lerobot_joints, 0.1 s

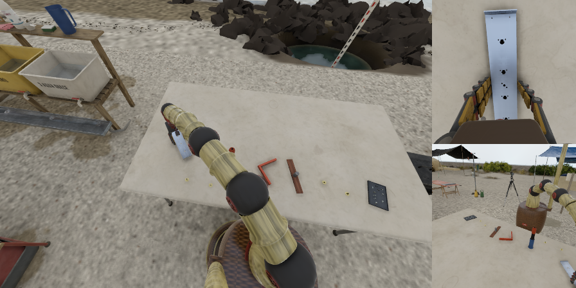R joints -43 64 24 32 -1 60 7, 622 556 21, 1 0 -100, 59 -81 1, 66. Torso joints 239. Base. Camera 48 211 955, 52 8 -85, 16 -99 0
{"j1.pos": -43.3, "j2.pos": 64.0, "j3.pos": 23.8, "j4.pos": 32.1, "j5.pos": -0.8, "j6.pos": 59.7, "j7.pos": 7.5, "grip.pos": 50, "t1.pos": 238.6, "forward.pos": 0.0, "left.pos": 0.0, "turn_left.pos": 0.0}

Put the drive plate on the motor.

{"j1.pos": -43.3, "j2.pos": 64.0, "j3.pos": 23.8, "j4.pos": 32.1, "j5.pos": -0.8, "j6.pos": 59.7, "j7.pos": 7.5, "grip.pos": 42, "t1.pos": 238.6, "forward.pos": 0.0, "left.pos": 0.0, "turn_left.pos": 0.0}
